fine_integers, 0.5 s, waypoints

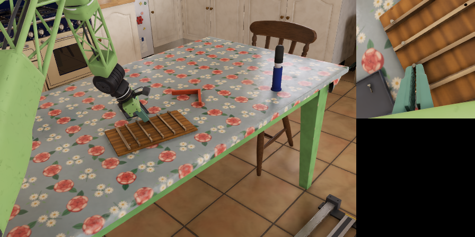R 908 -110 15, 25 -41 -88, -95 -28 -14, 5. Base. Camera -150 -360 633, 86 10 -50, 8 -99 -7
90817,-10951,1480,22789,-17671,6864,530,0,0,0

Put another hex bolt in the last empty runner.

90818,-10948,1486,22788,-17670,6868,2030,0,1,2
